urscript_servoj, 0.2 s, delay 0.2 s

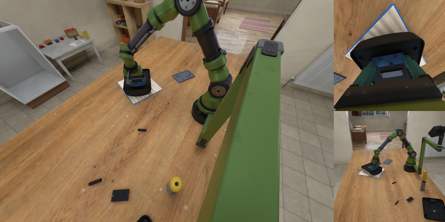R joints -6 30 9 103 -41 51 71, 454 45 75, 17 -22 -96, 79 61 1, 81. Camera 16 436 537, 29 -51 -81, -87 -49 0
servoj([-0.0970, 0.5207, 0.1551, 1.7897, -0.7225, 0.8975, 1.2407])
rq_move(36)

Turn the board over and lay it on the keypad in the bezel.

servoj([-0.0893, 0.5246, 0.1570, 1.7885, -0.7167, 0.8948, 1.2330])
rq_move(49)
